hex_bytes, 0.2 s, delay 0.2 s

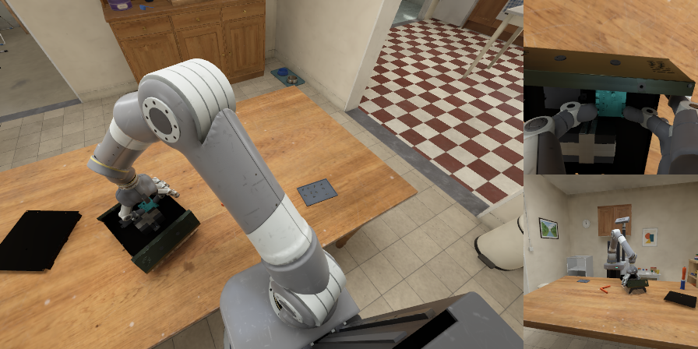R -410 697 396, -8 99 8, 61 -2 79, 38, tips 0 -32 159, 30 95 176, 0 29 160, -30 94 176. Base. Camera 782, 0 79 62, 100 0 0

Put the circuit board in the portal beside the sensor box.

800800800800800800B148007E67FF8008257EF80081380080081C7F2800800800
